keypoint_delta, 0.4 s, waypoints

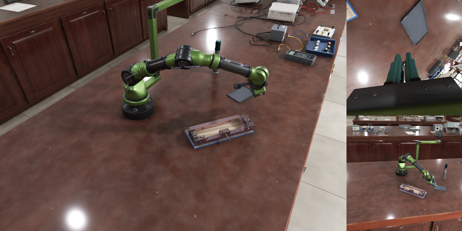R 381 690 1017, 20 77 60, -26 -55 79, 11. Camera 1572, -1 63 77, 100 2 0

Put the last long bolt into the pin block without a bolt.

R486511451499473537519477515
